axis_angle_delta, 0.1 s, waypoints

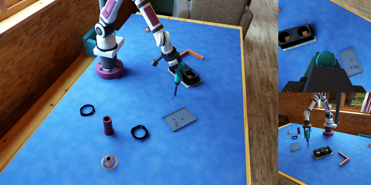R 436 -87 145, 39 20 -90, 44 -90 0, 33. Camera 486 -901 814, -22 67 -71, 95 31 0

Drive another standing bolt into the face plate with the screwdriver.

position: 0.0 0.0 0.1; rotation: -0.57 0.77 -0.28 0.1; gripper: 0.0
